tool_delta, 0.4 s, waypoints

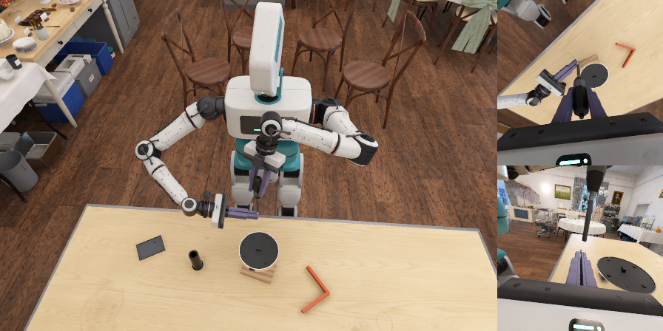R -6 1059 614, 99 14 -8, -8 1 -100, 2. L 2 872 605, -17 95 -25, 83 0 -56, 30. Base. Camera 2026, -2 77 63, 100 3 0

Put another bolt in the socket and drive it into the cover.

R500500500500500500503 L507500516500500500470 B500500500
